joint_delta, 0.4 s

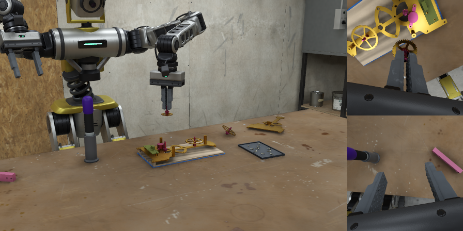R joints 136 77 -112 125 -82 82 33, 398 -286 303, 41 11 -91, 26 -97 0, 58. L joints 108 30 -114 89 -72 76 7, 487 136 168, -1 -2 -100, -72 -69 2, 6. Torso joints 370. Base. Camera 1554 -428 450, -85 47 -25, 48 87 -1

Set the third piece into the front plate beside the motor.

L408404494302492469493494 B500500500
